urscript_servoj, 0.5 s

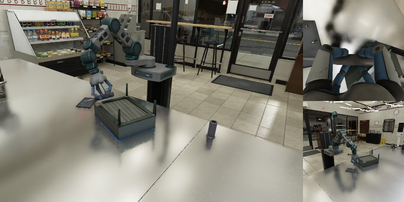R joints 12 -9 43 93 -28 51 -57, 604 58 839, -16 30 -94, 29 92 24, 45, tips 0 -32 155, 31 0 154, 0 31 155, -31 0 155. Torso joints 584. Base. Camera 1423 970 1358, -76 -50 -41, -57 82 5
servoj([0.2024, -0.1501, 0.7536, 1.6301, -0.4840, 0.8860, -0.9908])
rq_move(184)
set_thumb([0.000, -0.032, 0.155])
set_index([0.031, 0.000, 0.154])
set_middle([0.000, 0.031, 0.155])
set_ring([-0.031, 0.000, 0.155])
set_torso([0.584])
set_base([0.000, 0.000, 0.0000])

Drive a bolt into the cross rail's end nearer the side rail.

servoj([0.2078, -0.1454, 0.7756, 1.6061, -0.4848, 0.8961, -1.0030])
rq_move(208)
set_thumb([0.000, -0.017, 0.149])
set_index([0.000, 0.003, 0.137])
set_middle([0.003, -0.001, 0.137])
set_ring([-0.003, 0.003, 0.140])
set_base([0.000, 0.000, -0.0003])
